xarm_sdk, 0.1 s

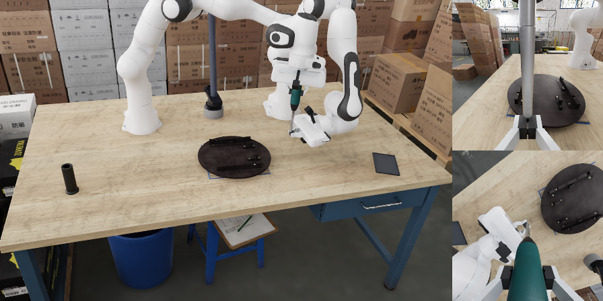R 460 208 326, 2 0 -100, -50 -87 -1, 36. L 460 220 138, 3 -99 -10, -100 -3 0, 1. Camera 1710 -426 961, -80 23 -56, 26 97 4
right.set_servo_cartesian([460.4, 208.1, 325.7, -179.6, -0.8, -29.9])
right.set_gripper_position(382)
left.set_servo_cartesian([459.9, 219.5, 138.2, -179.1, -84.5, -89.2])
left.set_gripper_position(9)

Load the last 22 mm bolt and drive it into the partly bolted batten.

right.set_servo_cartesian([460.4, 208.1, 325.8, -179.6, -0.8, -29.9])
right.set_gripper_position(283)
left.set_servo_cartesian([459.9, 219.5, 138.7, -178.9, -84.6, -89.3])
left.set_gripper_position(156)
